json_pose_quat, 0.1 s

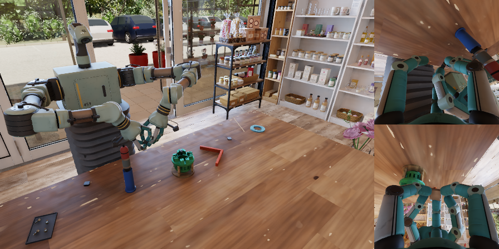R 430 108 911, 0 56 -83, -86 43 29, 20, tips 0 -20 132, 16 7 132, -16 8 132. L 430 124 918, -12 -47 -88, 93 -36 7, 39, tips 0 27 147, 24 -13 147, -24 -14 147. Base. Camera 1252 -254 1460, -72 52 -46, 59 81 -1
{"right": {"position": [0.430, 0.108, 0.911], "rotation": [0.147, -0.471, 0.832, 0.255], "gripper": 0.020, "thumb": [0.000, -0.020, 0.132], "index": [0.016, 0.007, 0.132], "middle": [-0.016, 0.008, 0.132]}, "left": {"position": [0.430, 0.124, 0.918], "rotation": [0.167, 0.805, 0.538, -0.185], "gripper": 0.039, "thumb": [0.000, 0.027, 0.147], "index": [0.024, -0.013, 0.147], "middle": [-0.024, -0.014, 0.147]}, "base": [0.000, 0.000, 0.000]}

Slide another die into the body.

{"right": {"position": [0.430, 0.108, 0.912], "gripper": 0.006, "thumb": [0.000, -0.007, 0.123], "index": [0.003, -0.001, 0.123], "middle": [-0.001, 0.000, 0.120]}, "left": {"gripper": 0.029, "thumb": [0.000, 0.021, 0.147], "index": [0.017, -0.009, 0.147], "middle": [-0.018, -0.010, 0.146]}}
